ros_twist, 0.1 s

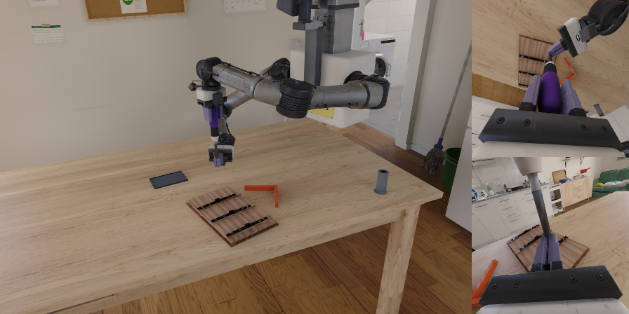R 517 -93 135, 71 70 1, 70 -71 0, 1. L 522 -90 323, 0 -1 -100, -100 -2 0, 34. Base. Camera 1193 999 763, -52 -74 -43, -81 59 -4

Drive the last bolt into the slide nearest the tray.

right_twist: {linear: {x: 0.000, y: 0.000, z: 0.000}, angular: {x: -0.02, y: 0.03, z: 0.00}}
right_gripper: {position: 0.015}
left_twist: {linear: {x: -0.001, y: 0.001, z: 0.008}, angular: {x: 0.00, y: 0.00, z: 0.00}}
left_gripper: {position: 0.001}
cmd_vel: {linear: {x: 0.000, y: 0.000}, angular: {z: 0.00}}
